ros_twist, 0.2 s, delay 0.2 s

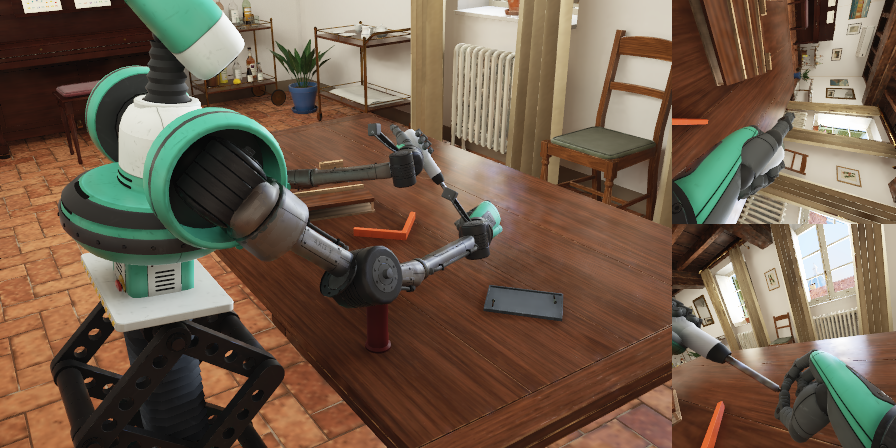R 696 19 80, 15 86 -49, 95 1 31, 0, tips 18 41 105, 19 53 107, 7 45 63, -10 43 56, -22 42 51. L 696 161 265, 89 23 39, -3 -82 57, 0, tips 69 -94 79, 21 -34 76, 5 -28 65, -11 -27 61, -27 -31 68. Base. Camera -230 -1033 706, 44 79 -41, 86 -50 -4

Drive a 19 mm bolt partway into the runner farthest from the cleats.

right_twist: {linear: {x: 0.007, y: 0.001, z: -0.001}, angular: {x: 0.00, y: 0.00, z: 0.00}}
right_gripper: {position: 0.000}
right_thumb: {thumb_x: 0.000, thumb_y: 0.000, thumb_z: 0.000}
right_index: {index_x: 0.000, index_y: 0.000, index_z: 0.000}
right_middle: {middle_x: 0.000, middle_y: 0.000, middle_z: 0.000}
right_ring: {ring_x: 0.000, ring_y: 0.000, ring_z: 0.000}
right_little: {little_x: 0.000, little_y: 0.000, little_z: 0.000}
left_twist: {linear: {x: 0.000, y: 0.000, z: 0.000}, angular: {x: 0.00, y: 0.00, z: 0.00}}
left_gripper: {position: 0.000}
left_thumb: {thumb_x: 0.000, thumb_y: 0.000, thumb_z: 0.000}
left_index: {index_x: 0.000, index_y: 0.000, index_z: 0.000}
left_middle: {middle_x: 0.000, middle_y: 0.000, middle_z: 0.000}
left_ring: {ring_x: 0.000, ring_y: 0.000, ring_z: 0.000}
left_little: {little_x: 0.000, little_y: 0.000, little_z: 0.000}
cmd_vel: {linear: {x: 0.000, y: 0.000}, angular: {z: 0.00}}
